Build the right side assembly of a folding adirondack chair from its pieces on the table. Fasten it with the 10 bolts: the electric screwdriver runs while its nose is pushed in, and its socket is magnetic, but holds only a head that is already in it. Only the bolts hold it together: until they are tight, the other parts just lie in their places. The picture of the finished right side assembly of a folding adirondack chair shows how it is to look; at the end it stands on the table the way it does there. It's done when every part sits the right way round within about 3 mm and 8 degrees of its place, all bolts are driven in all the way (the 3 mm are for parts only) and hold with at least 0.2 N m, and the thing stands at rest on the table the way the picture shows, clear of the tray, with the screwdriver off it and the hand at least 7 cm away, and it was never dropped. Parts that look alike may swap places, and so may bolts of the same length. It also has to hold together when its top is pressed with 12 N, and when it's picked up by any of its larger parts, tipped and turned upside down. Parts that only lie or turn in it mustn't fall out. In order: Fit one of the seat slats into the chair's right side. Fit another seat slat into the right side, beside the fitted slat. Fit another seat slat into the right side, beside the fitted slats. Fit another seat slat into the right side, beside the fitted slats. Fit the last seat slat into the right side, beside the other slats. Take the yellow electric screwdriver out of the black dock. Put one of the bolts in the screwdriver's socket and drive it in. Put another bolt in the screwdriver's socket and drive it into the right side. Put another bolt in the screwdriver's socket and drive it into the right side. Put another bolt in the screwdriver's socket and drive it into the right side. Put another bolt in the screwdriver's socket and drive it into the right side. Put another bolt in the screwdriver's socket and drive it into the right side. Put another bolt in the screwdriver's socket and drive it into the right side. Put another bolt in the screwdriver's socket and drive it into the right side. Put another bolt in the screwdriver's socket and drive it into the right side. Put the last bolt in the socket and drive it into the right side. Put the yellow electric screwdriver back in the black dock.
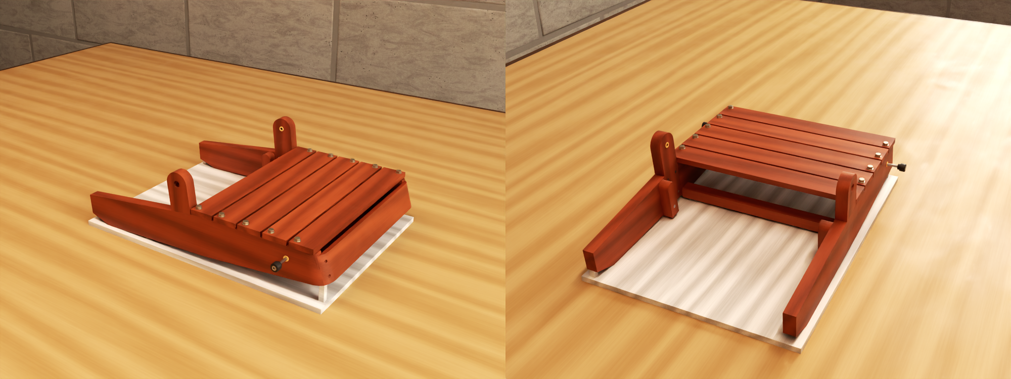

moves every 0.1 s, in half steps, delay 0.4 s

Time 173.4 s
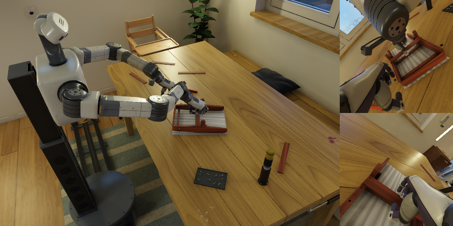C539 R525748545500600500600500492019t517522607i517570607m507543575r490540566l479539559e473674472 L484733569500600500401500511028t516483607i516423607m506457574r490460566l479461559e397674626

R498482500
R500482500
R498488498
hold
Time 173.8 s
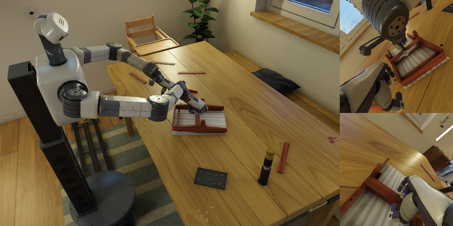C539 R524747545500600500600500492021t517522606i517572607m507543575r490540566l479539559e473674471 L484733569500600500401500511028t516483607i516423607m506457574r490460566l479461559e397674626

hold
hold
hold
hold
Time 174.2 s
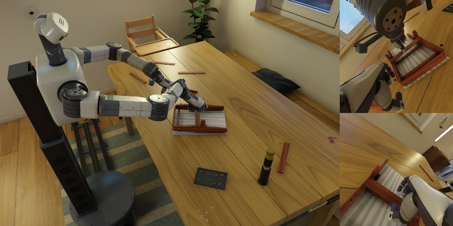C539 R523743545500600500600500492021t517521606i517572607m507543575r490540566l479539559e474672470 L484733569500600500401500511028t516483607i516423607m506457574r490460566l479461559e397674626

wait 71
Lt500498500i500502500
R500494502 L495500509500498500500
R500486502 L489500520500496500500t500494499i500505499m500500498r500500498l500500498
R500472500 L476500541500492500500t501492498i501507498m500500497r500500497l501500497
R498460498 L465500557500488498500t500501500i500500501m500500501r500500501l500500501
R498440498e508464488 L453502573500484498500l500500502
R498428500 L447504582500482500500r500500502l500500502
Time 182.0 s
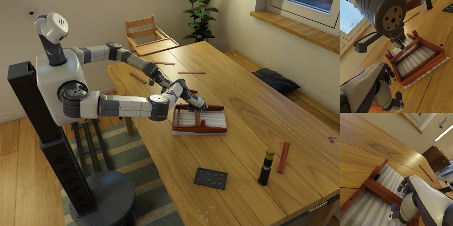C539 R523743545500600500600500492021t517521606i517572607m507543575r490540566l479539559e474672470 L484733569500600500401500511026t516481607i516425607m506457574r490460566l479461559e396674626

R500426500 L443506593500482502500
R498438502 L441506595500482502500e420484540
R502454500 L443504597500482500500
R500470500 L444502599500480500500
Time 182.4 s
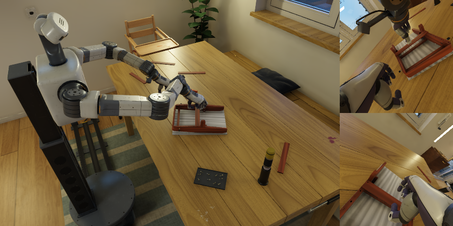C539 R523735545500600500600500492021t517521606i517572607m507543575r490540566l479539559e475668469 L478733580501600500400501503022t516479606i517427608m506457574r490460565l479461559e388674632

L444502599500480500500
R500494500 L443502595500480500500
L441502597500482500500e423474515
L441504597500482500500
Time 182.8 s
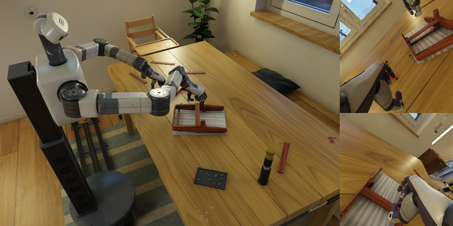C539 R523723545500600500600500492021t517521606i517572607m507543575r490540566l479539559e476662467 L466734598500600500400500490025t516481606i516426608m506457574r490460566l479461560e372671640

L442504599500480502500
L441504597500480502500
L443502597500480500500
L443502597500480500500
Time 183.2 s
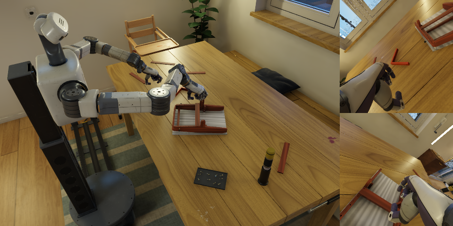C539 R523721545500600500600500492021t517521606i517572607m507543575r490540566l479539559e477661467 L455734618501600500403501477025t516481606i516426608m506457574r490460566l479461560e355668644

L443504597500480500500
L441502597500482500500
L442504601500482500500
L442504603500480500500
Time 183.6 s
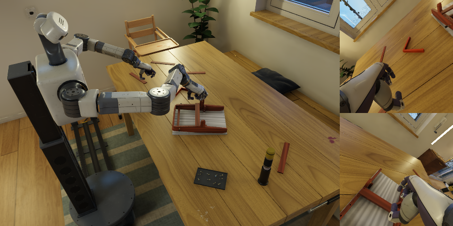C539 R523721545500600500600500492021t517521606i517572607m507543575r490540566l479539559e477661467 L443735637500600500407500464025t516481606i516426608m506457574r490460566l479461560e341663645

L444504601500480500500
L445504596500482500500
L452502585502484500500
L459502572502486502500
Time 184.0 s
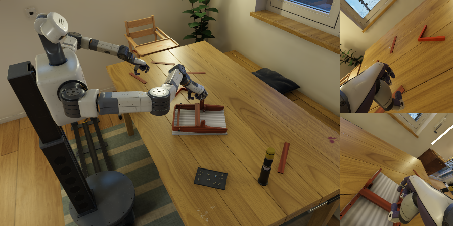C539 R523721545500600500600500492021t517521606i517572607m507543575r490540566l479539559e477661467 L431735657500600500412500452025t516481606i516426608m506457574r490460566l479461560e331660644

L472502549500490500500
L481502532500494500500
L491500516
hold
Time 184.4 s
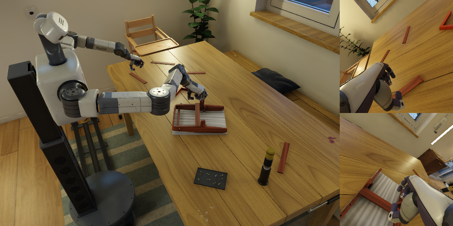C539 R523721545500600500600500492021t517521606i517572607m507543575r490540566l479539559e477661467 L421736676500600500419500442025t516481606i516426608m506457574r490460566l479461560e326657643

hold
hold
hold
hold
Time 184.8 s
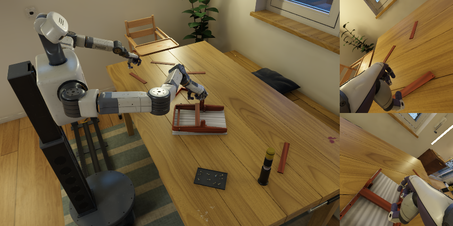C539 R523721545500600500600500492021t517521606i517572607m507543575r490540566l479539559e477661467 L416736683500600500422500438025t516481606i516426608m506457574r490460566l479461560e325657643

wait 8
L500504500
L502516500500498500500
L502532500
L502554498
L504570497e529518505
L504576499500498500500
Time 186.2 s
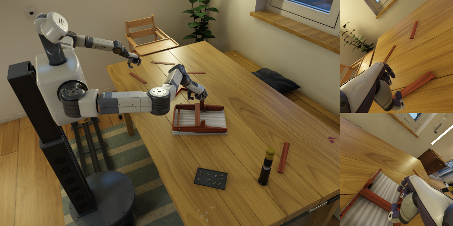C539 R523721545500600500600500492021t517521606i517572607m507543575r490540566l479539559e477661467 L416736683500600500422500438025t516481606i516426608m506457574r490460566l479461560e325657643

L506568501
L502556500
L500542500
L500530500
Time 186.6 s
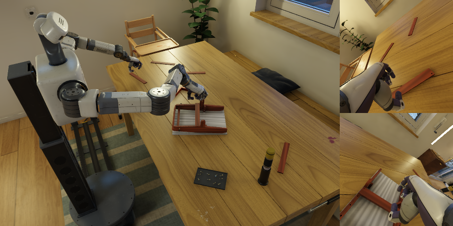C539 R523721545500600500600500492021t517521606i517572607m507543575r490540566l479539559e477661467 L417746683500600500422500437025t516481606i516426608m506457574r490460566l479461560e328660643

L498524500
L500518500
L500512502
L500510502
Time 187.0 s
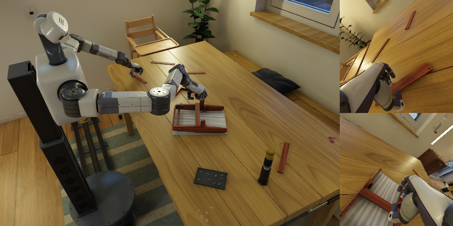C539 R523721545500600500600500492021t517521606i517572607m507543575r490540566l479539559e476661467 L417758683500600500423500436025t516481606i516426608m506457574r490460566l479461560e333664644

L500508502
Li500499500
hold
hold
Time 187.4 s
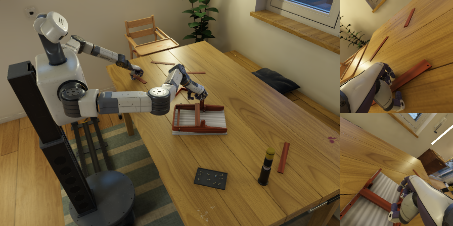C539 R523721545500600500600500492021t517521606i517572607m507543575r490540566l479539559e477661467 L417762683500600500423500436025t516481606i516426608m506457574r490460566l479461560e335666643

Li499498501
hold
Lt501500500
Li499497501
hold
L500508500t500499500i500500501
Lt500496500i500504500m500500498r500500498l500500499
Lt500492499i501508499m500500497r500500497l500500497
L500508498t500492499i501508498m500500497r500500497
L500508498t501492498i501507498m500500497r500500497l501500497
Lt502492499i501505499m500500497r500500497l501499497
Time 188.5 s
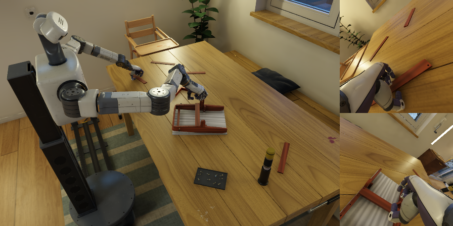C539 R523721545500600500600500492021t517521606i517572607m507543575r490540566l479539559e477661467 L417762683501600500423501436024t516481606i517426607m506457574r490460566l479461560e335667643

Lm500500497r500500497
Lt501494500i500504500m500500497r500500497l500500498
Lt501493499i501505499m500500497r500499497l500500498
Lt501492499i501507499m500500497l500500498
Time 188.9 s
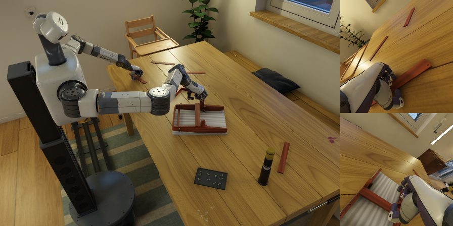C539 R523721545500600500600500492021t517521606i517572607m507543575r490540566l479539559e477661467 L417762683500600500423500436014t516475605i518434605m506457571r490460562l479461557e335667643

Lt501492498i501507498m500500497r500499498l500499498
hold
Lm500499498r499499499
Lr499499499l500499499
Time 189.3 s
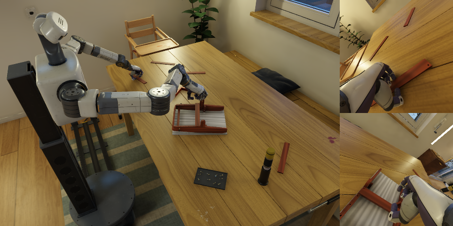C539 R523720545500600500600500492021t517521606i517572607m507543575r490540566l479539559e477661467 L417762683500600500423500436012t517473605i518434606m506456567r490460559l479460553e335667643

Lm500499499
Lr500499499l499499499
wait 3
Rt500498500i500502500
R501500504501502504500 L502504502
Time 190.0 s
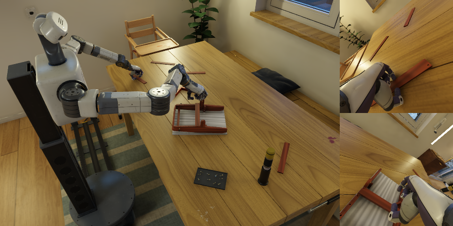C539 R523720545500600500600500492021t517521606i517572607m507543575r490540566l479539559e476661467 L417762683500600500423500436013t516473606i518435607m506455563r490457556l478458550e335667643

R497500505503504508500 L502496502
R493500505508508513500 L502486502i501508497
R489500504511512516500 L500476500
R484496503516516522500 L498464500
R480496503518516525500 L499460496498498500500
R481498505519518529500 L508460488494496501500
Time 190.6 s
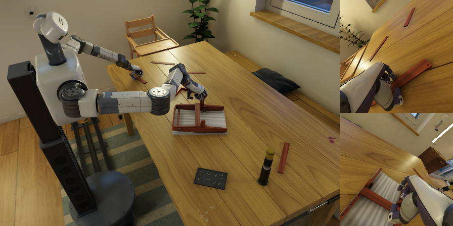C539 R523720545497600501600503491024t517520606i517574607m507543575r490540566l479539559e476661467 L417762683500600500423500436013t517472606i518435607m506455563r490457556l478458550e335666643

R479500506519518529500e501506494 L516462477490494504500
R479498508519520529500 L529464458483490505500
R477496506519518529500 L541464442477484506500
R477498506519518531500 L547464427471480509500
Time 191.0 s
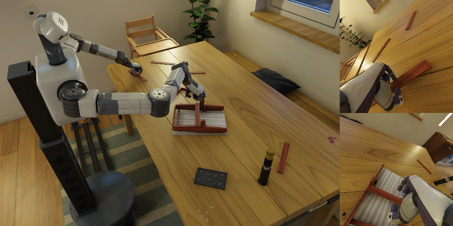C539 R519720547482597513596520481024t517519606i517574607m507543575r490540566l479539559e476663466 L417755683500600499423500436012t517472607i518435607m506455563r490457556l478458550e333664644

R478500504517518530500 L549464421469480509500t500493497
R481500505517520530500 L551464418467480510500e543498505
R479498508519520529500 L551466420465478510500
R477498508519520529500 L553466418465478510500
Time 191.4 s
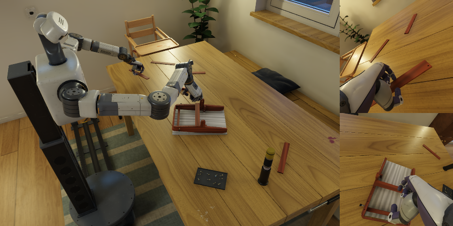C539 R513719549466589529587542474024t517519606i517574607m507543575r490540566l479539559e476664464 L423748674497599487429489430012t517472607i518435607m506455563r490457556l478458550e333662644

R477500506519518529500 L552466414465478510500
R478502504519518529500 L549466417467480510500
R478502504519518529500 L547466419467478510500
R475502506519520529500 L549468419465478510500e553502499
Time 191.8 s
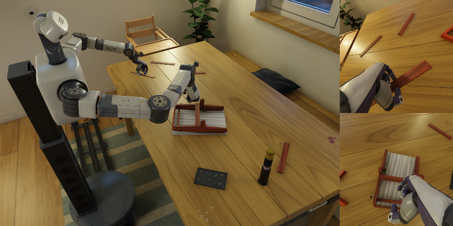C539 R509718551454576545572562469024t517519606i517574607m507543575r490540566l479539559e476668462 L433740657495593464442468425012t517472607i518435607m506455563r490457556l478458550e341662645

R473500507519518529500e494526477 L551466416465478510500
R475502506519518529500 L551464416465478510500
R477498508519518529500 L553462416467478510500
R475504506519520529500 L551466416467478510500
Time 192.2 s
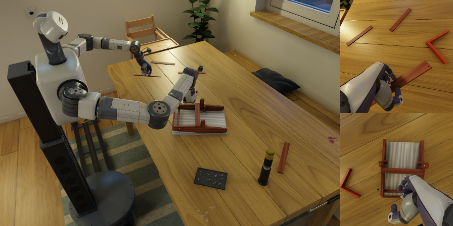C539 R504718552447559561554579470024t517519606i517574607m507543575r490540566l479539559e474673458 L443733639496582443456448427012t517472607i518435607m506455563r490457556l478458550e350664645

R475502506519520529500 L550466414465480510500
R475504506519520529500 L548468411465480510500
R473502509519518529500 L547470409467478510500
R473500509519518529500 L548470411467478510500t499493497
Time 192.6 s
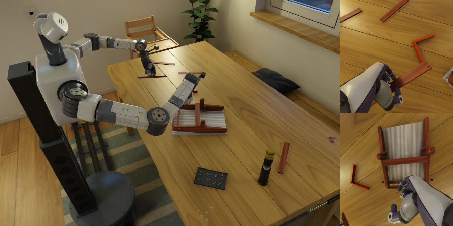C539 R499717554446540574533591476024t517519606i517574607m507543575r490540566l479539559e473678454 L454725622502567426470429436012t517472607i518435607m506455563r490457556l478458550e361664644

R475500508519518527500 L548468415467478510500
R477500506516516524500 L549468417467478508500e542510483
R481502505513512518500 L548466415465478508500
R486500502510508512500 L548468413465478508500
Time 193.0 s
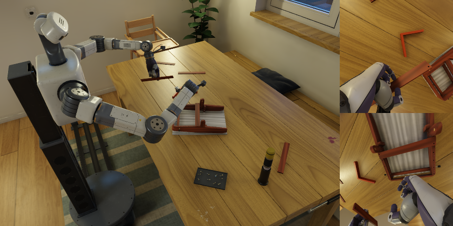C539 R494717556451518585511598485024t517519606i517574607m507543575r490540566l479539559e470685450 L464718603510548413484414451012t517472607i518435607m506455563r490457556l478458550e370667641

R492500501506506509500 L548468415467478510500
L548468415467478510500
L545468417467478510500e537514478
L539472429471482507500
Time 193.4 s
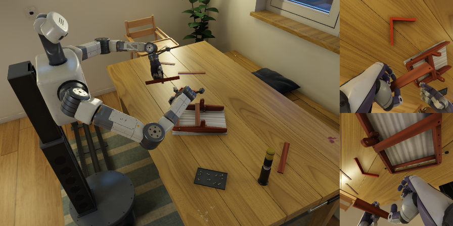C539 R490716558458502591495600495024t517519606i517574607m507543575r490540566l479539559e466691446 L474711586521528406496405471012t516472607i517435607m506455563r490457556l478458550e379669638

L533476442477486506500
L524484461485490505500
L514490477490492502500
L507494491
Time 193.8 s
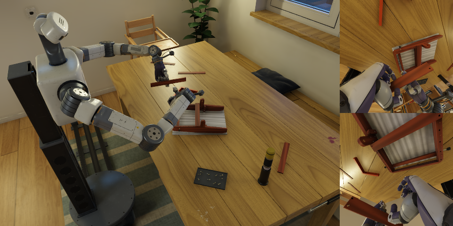C539 R489716558460500592492600497024t517519606i517574607m507543575r490540566l479539559e465693445 L483705571533511406505401490012t516472607i517435607m506455563r490457556l478458550e387673633

hold
hold
hold
hold
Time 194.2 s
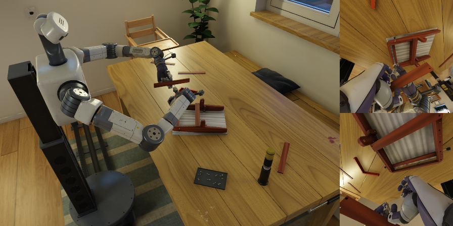C539 R489716558460500592492600497024t517519606i517574607m507543575r490540566l479539559e465693445 L488700562540500408508400503012t516472607i517435607m506455563r490457556l478458550e391674630

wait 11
Lt501493497
hold
hold
hold
hold
hold
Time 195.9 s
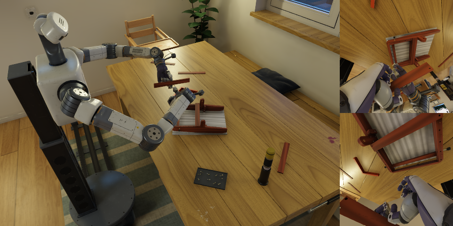C539 R489716558460500592492600497024t517519606i517574607m507543575r490540566l479539559e465693445 L488700562540500409508400503012t516472607i517435607m506455563r490457556l478458550e391675630

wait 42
R502500500500498498500 L500502502502502500500
R508498499497496494500 L501502504504504497500
R515492495492492489500 L502504510509508492500
R523486492489490484500 L501508516512512488500
R533480490484486476500 L502510522518516485500
R539476489481482473500 L502512524523520482500
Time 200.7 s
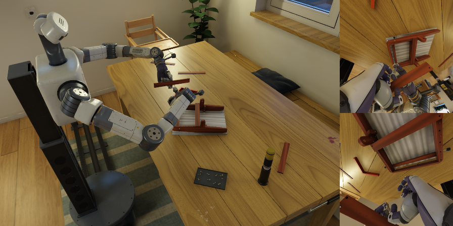C539 R489716558459500591493600496024t517519606i517574607m507543575r490540566l479539559e465693445 L488701562540501408507400503012t516472607i517435607m506455563r490457556l478458550e391675630

R543470489481480469500 L504514524525522480500
R538472487479480469500 L506516521527522477500
R539472489479480469500 L507516517527522477500
R540474487479480469500 L507514515527522477500
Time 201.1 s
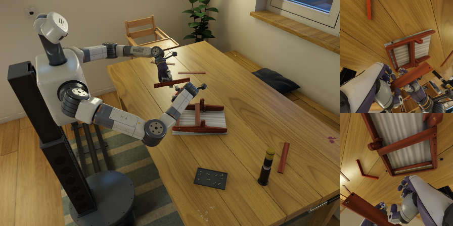C539 R494713556453514587506599488024t517519606i517574607m507543575r490540566l479539559e468688447 L488702565532506405499400493012t516472607i517435607m506455563r490457556l478458550e391674630

R540474487479480469500 L508514511525524480500
R540474487479482469500e514446524 L510514509525522480500e513486496
R538474487481482469500 L511514504525522480500
R538474487481480469500 L510514500527522477500
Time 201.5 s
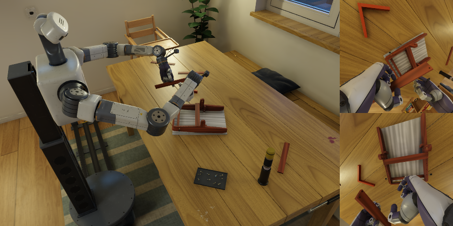C539 R502709553446536577529593477024t517519606i517574607m507543575r490540566l479539559e473678453 L489706569519520404481405477012t516472607i517435607m506455563r490457556l478458550e393673629

R539476489479480469500 L512512498527522477500
R541476489479480469500 L511514496527522477500
R539476489479480469500 L513516496525522480500
R537474490479482469500 L515514493525522480500
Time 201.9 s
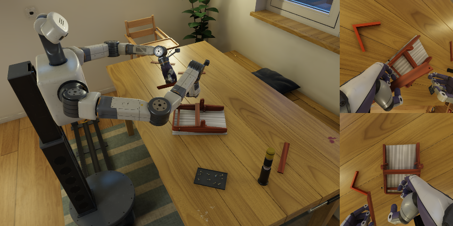C539 R510704550447557563551580470024t517519606i517574607m507543575r490540566l479539559e476668458 L490709571507535406463414465012t516472607i517435607m506455563r490457556l478458550e396671628

R537474490481482469500 L517514491525522478500
R539474489481480469500 L514514489527524477500
R536474488479480469500 L516514489527522477500
R534474488479480469500 L518512485527522479500
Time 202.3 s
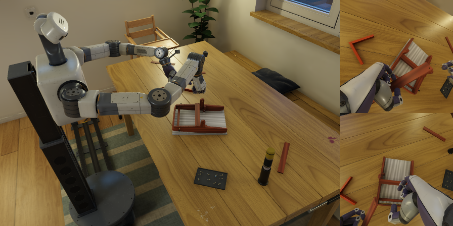C539 R518700547453576546571563468024t517519606i517574607m507543575r490540566l479539559e477660463 L493713571500550413445428458012t516472607i517435607m506455563r490457556l478458550e398670626

R534476488479480469500 L517514483525522480500
R538476487481480469500 L515514483525522478500e514492489
R538478487481480469500 L517516481525522478500
R536478486481482469500 L517516481527522477500
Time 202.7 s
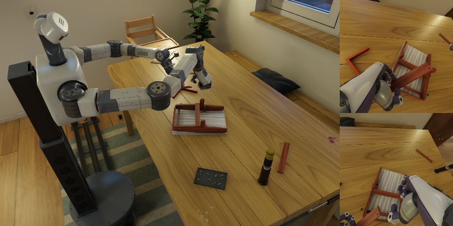C539 R526696544466590529586542471024t517519606i517574607m507543575r490540566l479539559e477654466 L496716569496565424428445457012t516472607i517435607m506455563r490457556l478458550e401669624

R532482486481484471500 L518518477527522477500
R529482489483486474500 L520514472525522478500
R521488492489488482500 L519514470525524480500
R513492496492492489500e499488496 L521514470525524480500
